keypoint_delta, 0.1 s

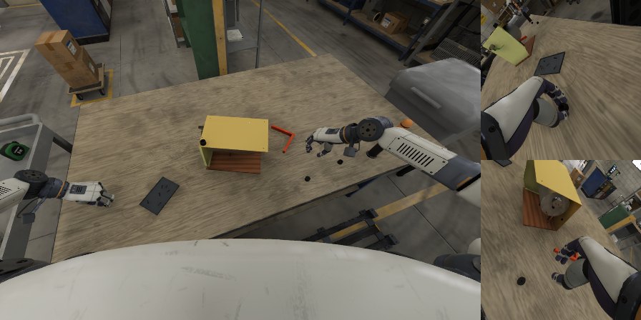R 300 575 400, 0 100 0, -77 0 64, 26, tips 15 26 125, 23 67 126, 7 67 126, -10 41 66, -21 39 59. L -551 688 222, 0 100 -1, -98 0 -17, 15, tips 15 -32 125, 23 -61 125, 6 -64 126, -10 -42 59, -21 -41 54. Base. Head 0 58. Camera 718, 0 85 53, 100 0 0

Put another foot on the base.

R500500500497500502504500497t500500500r500500499l500500500 L517464513514500503486500497t499497499i500499500m500503499r500501502l500501502 B500500500
